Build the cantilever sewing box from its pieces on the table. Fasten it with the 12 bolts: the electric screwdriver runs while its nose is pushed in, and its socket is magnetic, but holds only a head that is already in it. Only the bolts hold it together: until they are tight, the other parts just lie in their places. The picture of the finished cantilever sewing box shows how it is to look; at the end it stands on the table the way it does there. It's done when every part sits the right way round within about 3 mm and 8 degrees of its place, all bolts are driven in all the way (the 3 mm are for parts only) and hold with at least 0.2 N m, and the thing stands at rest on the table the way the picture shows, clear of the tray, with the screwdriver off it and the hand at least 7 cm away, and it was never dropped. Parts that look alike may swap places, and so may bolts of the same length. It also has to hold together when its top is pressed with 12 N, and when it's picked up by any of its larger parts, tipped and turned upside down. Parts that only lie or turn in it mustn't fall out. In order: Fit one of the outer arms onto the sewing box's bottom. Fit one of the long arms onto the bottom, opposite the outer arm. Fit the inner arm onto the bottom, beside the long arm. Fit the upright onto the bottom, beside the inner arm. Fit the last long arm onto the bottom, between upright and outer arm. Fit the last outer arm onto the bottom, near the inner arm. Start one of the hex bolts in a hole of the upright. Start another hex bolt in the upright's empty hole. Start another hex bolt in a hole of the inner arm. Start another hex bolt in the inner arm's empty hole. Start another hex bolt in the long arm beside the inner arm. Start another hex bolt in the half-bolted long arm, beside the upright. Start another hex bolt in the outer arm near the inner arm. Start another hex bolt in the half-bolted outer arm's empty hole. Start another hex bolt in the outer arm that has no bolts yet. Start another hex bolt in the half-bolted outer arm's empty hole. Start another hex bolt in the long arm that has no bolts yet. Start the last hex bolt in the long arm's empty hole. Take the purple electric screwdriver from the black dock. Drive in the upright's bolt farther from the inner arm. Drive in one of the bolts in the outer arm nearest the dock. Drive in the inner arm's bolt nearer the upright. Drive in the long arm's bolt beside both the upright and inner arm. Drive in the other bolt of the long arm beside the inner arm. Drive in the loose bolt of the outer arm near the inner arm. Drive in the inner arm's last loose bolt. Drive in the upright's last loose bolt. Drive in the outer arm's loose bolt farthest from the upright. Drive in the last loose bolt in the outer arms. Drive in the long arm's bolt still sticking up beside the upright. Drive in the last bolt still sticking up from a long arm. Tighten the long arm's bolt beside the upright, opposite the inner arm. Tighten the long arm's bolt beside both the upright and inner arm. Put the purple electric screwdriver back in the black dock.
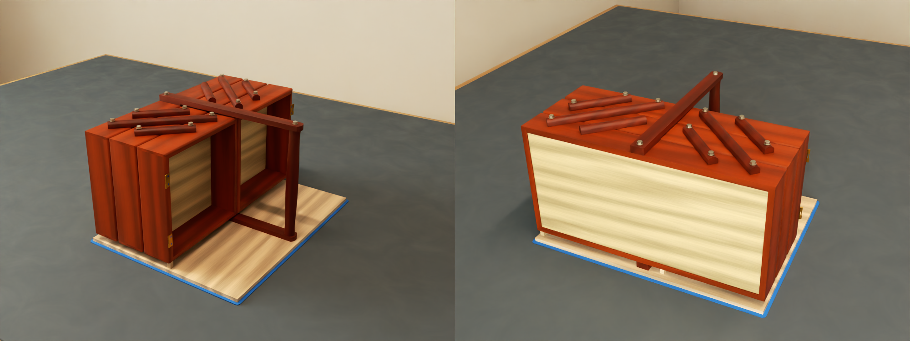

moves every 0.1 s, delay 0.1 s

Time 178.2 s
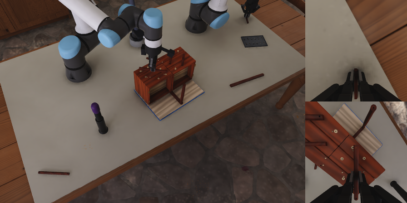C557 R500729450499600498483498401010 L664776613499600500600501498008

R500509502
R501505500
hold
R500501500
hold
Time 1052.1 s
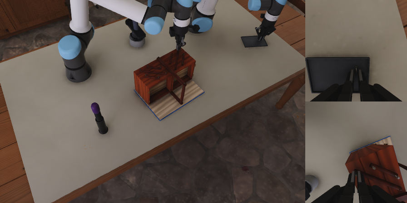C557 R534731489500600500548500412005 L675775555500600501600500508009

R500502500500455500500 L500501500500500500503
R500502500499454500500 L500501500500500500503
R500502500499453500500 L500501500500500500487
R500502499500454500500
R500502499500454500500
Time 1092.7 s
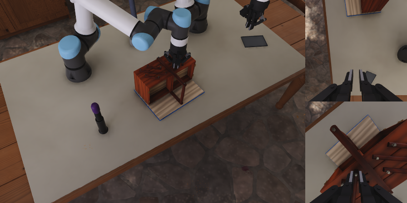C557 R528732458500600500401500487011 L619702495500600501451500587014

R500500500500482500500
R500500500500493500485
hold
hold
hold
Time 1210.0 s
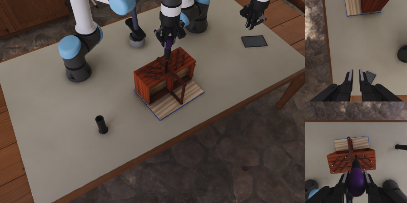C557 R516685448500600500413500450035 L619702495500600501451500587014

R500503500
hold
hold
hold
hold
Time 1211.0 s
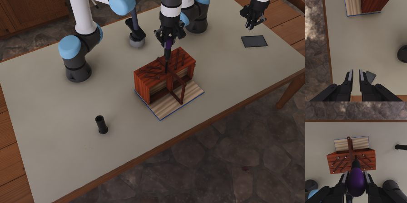C557 R516686448500600500413500450035 L619702495500600501451500587014

hold
R500503500
hold
hold
R500503500
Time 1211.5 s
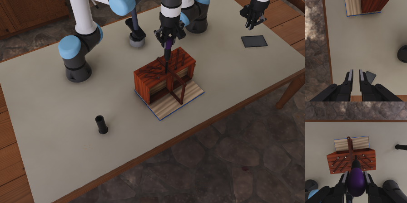C557 R516686448500600500413500450035 L619702495500600501451500587014

hold
R500501500
R500499500
hold
hold
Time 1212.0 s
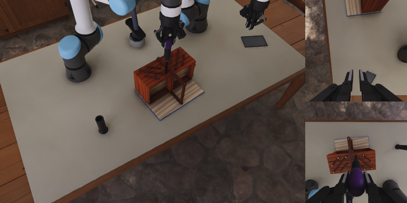C557 R516685448500600500413500450035 L619702495500600501451500587014

hold
hold
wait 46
R500503500
R500505500
hold
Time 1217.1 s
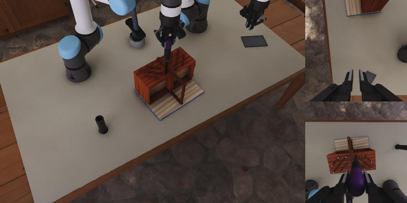C557 R516686448500600500413500450035 L619702495500600501451500587014

hold
R500504500
hold
hold
hold
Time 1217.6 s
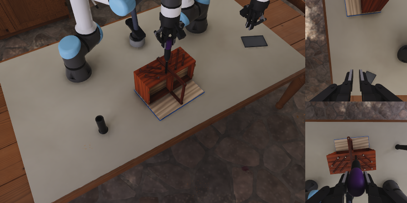C557 R516686448500600500413500450035 L619702495500600501451500587014

hold
hold
hold
hold
hold
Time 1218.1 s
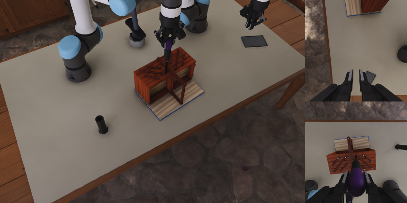C557 R516686448500600500413500450035 L619702495500600501451500587014

R500504500
hold
hold
hold
R500502500
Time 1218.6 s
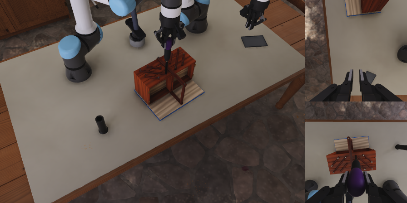C557 R516686448500600500413500450035 L619702495500600501451500587014

R500500500
R500499499
R500499500
R500500500
hold
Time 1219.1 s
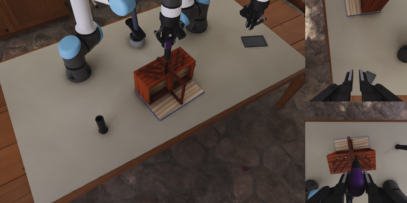C557 R516686448500600500413500451035 L619702495500600501451500587014

hold
hold
hold
hold
hold
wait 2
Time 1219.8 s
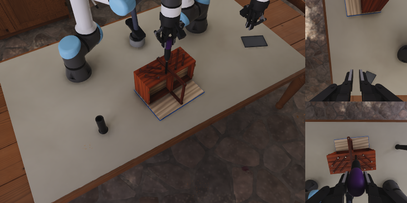C557 R516686448500600500413500450035 L619702495500600501451500587014

hold
hold
hold
hold
hold
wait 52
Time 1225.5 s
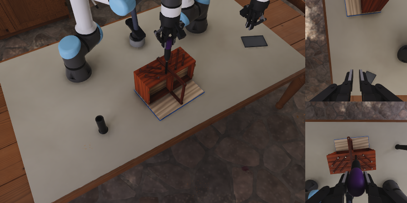C557 R516686448500600500413500450035 L619702495500600501451500587014

hold
hold
hold
hold
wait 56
R500497500
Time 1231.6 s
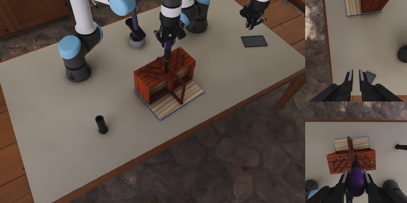C557 R516686448500600500413500450035 L619702495500600501451500587014

R499493500
R499487500
R495485501
R485488502
R475491504
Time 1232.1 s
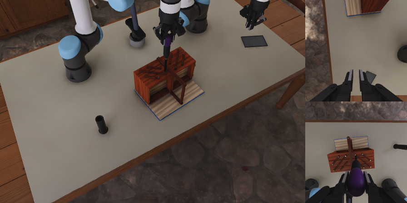C557 R511680448500600500413500451035 L619702495500600501451500587014

R466495505
R460498506
R458499507
R459500507
R464501506
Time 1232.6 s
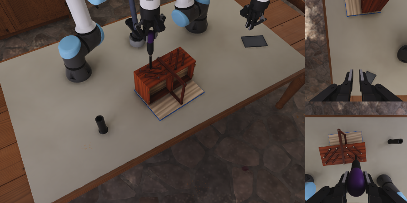C557 R492680452500600500413500450035 L619702495500600501451500587014

R473502505
R485504503
R493505501
R499504500
hold
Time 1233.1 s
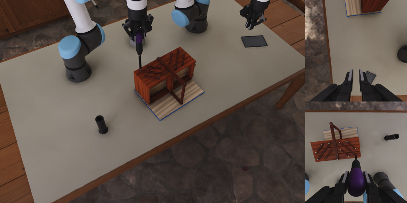C557 R484682453500600500413500451035 L619702495500600501451500587014

R500500500
hold
R500500500
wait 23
R500501500
R500503500
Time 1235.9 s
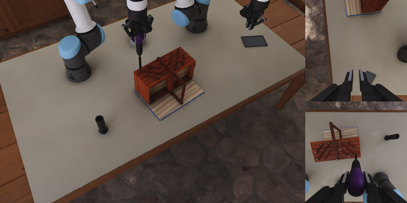C557 R484683453500600500413500450035 L619702495500600501451500587014

R500504500
R500504500
R500504500
R500504500
hold
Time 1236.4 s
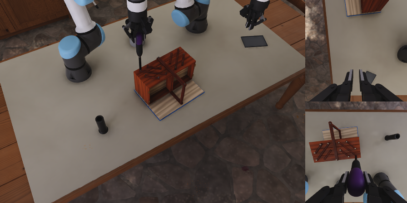C557 R484684453500600500413500450035 L619702495500600501451500587014

hold
R500503500
hold
R500503500
R500503501
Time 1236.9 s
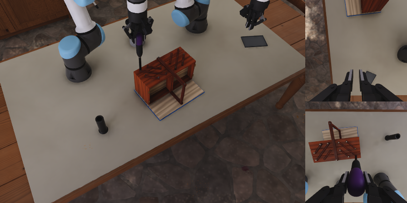C557 R484685453499600500413499450035 L619702495500600501451500587014

R500504501
hold
hold
hold
R500504500
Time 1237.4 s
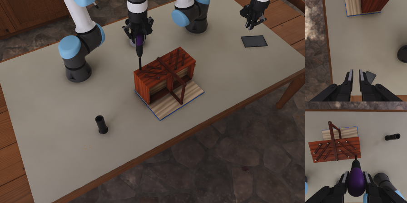C557 R484685453499600500413499450035 L619702495500600501451500587014

hold
hold
hold
hold
R500504500
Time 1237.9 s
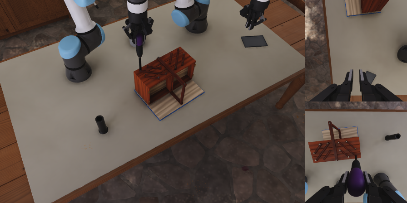C557 R484685453499600500413499450035 L619702495500600501451500587014

hold
hold
hold
hold
hold
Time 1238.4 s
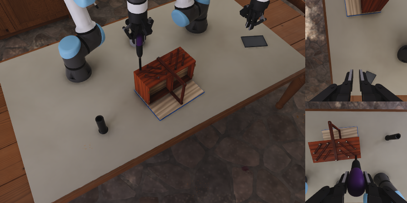C557 R484686453499600500413499450035 L619702495500600501451500587014

R500504500
hold
hold
hold
hold
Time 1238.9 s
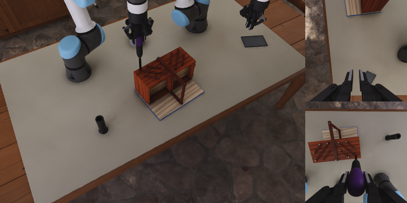C557 R484686453499600500413499450035 L619702495500600501451500587014

hold
hold
hold
R500504501
hold
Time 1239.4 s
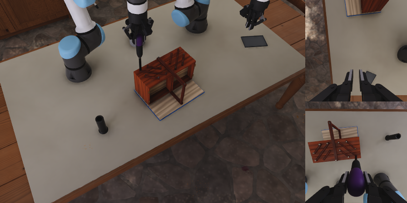C557 R484686453499600500413499450035 L619702495500600501451500587014

R500503500
hold
hold
hold
R500504500
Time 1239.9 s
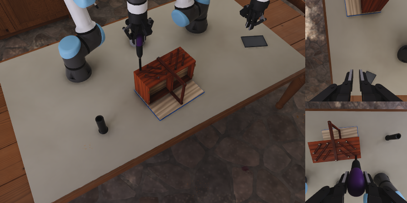C557 R484686453499600500413499450035 L619702495500600501451500587014

hold
hold
hold
hold
hold
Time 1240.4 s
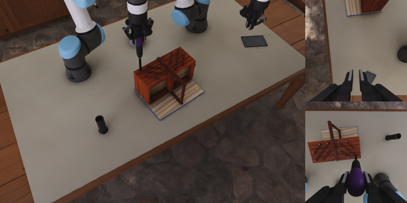C557 R484687453499600500413499450035 L619702495500600501451500587014

R500504500
hold
hold
hold
hold
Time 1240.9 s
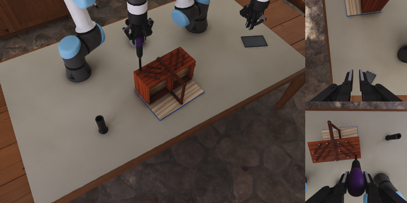C557 R484687453499600500413499450035 L619702495500600501451500587014

hold
hold
R500504500
hold
hold
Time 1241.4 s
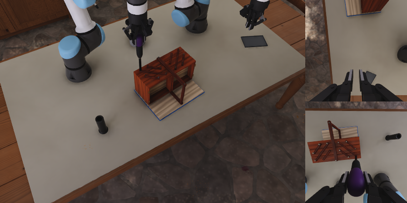C557 R484687453499600500413499450035 L619702495500600501451500587014

hold
hold
hold
hold
hold
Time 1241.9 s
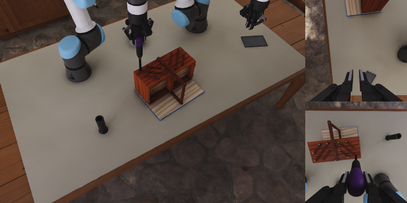C557 R484687453499600500413499450035 L619702495500600501451500587014

hold
hold
hold
hold
hold
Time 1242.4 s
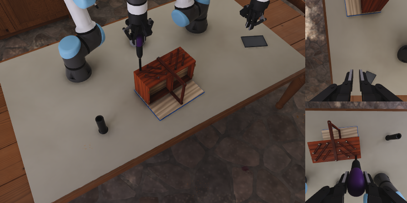C557 R484687453499600500413499450035 L619702495500600501451500587014

hold
hold
hold
hold
hold
